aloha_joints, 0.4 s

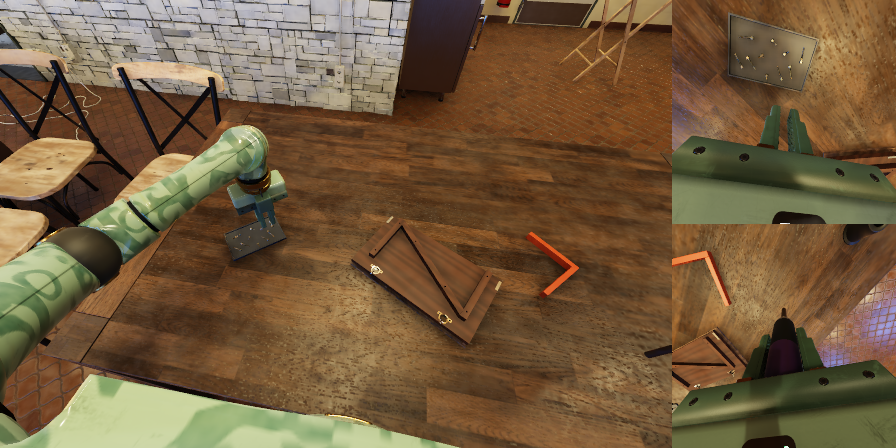R joints -10 70 25 108 121 -130 -79, 337 -524 995, -1 1 -100, -71 -71 0, 33. L joints 50 32 -48 84 92 -120 -65, 510 240 871, 0 0 -100, 62 -78 0, 12. Torso joints 366. Base. Camera 130 9 1395, 60 10 -79, 16 -99 0
[0.867, 0.562, -0.833, 1.472, 1.603, -2.091, -1.138, 0.11, -0.178, 1.218, 0.441, 1.885, 2.114, -2.276, -1.374, 0.30, 0.366, 0.000, 0.000, 0.000]

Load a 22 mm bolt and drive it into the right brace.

[0.868, 0.561, -0.835, 1.475, 1.605, -2.094, -1.131, 0.11, -0.182, 1.213, 0.450, 1.884, 2.112, -2.280, -1.379, 0.21, 0.366, 0.001, 0.045, 0.000]
